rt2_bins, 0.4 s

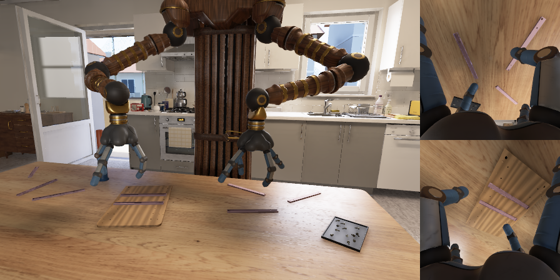R 631 -248 118, 0 0 -100, 0 100 0, 119, tips 0 -75 179, 146 0 157, 0 64 179, -146 0 157. L 511 219 100, 0 0 -100, -72 -70 0, 112, tips 0 72 179, 146 0 157, 0 -59 179, -147 0 157. Base. Camera 1362 241 408, -96 -21 -20, -22 98 1

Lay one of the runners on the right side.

0 128 128 128 128 128 128 144 128 139 128 128 128 128 128 116 126 128 128 128 95 115 119 128 128 71 154 128 117 128 128 128 128 128 139 122 128 128 128 128 128 128
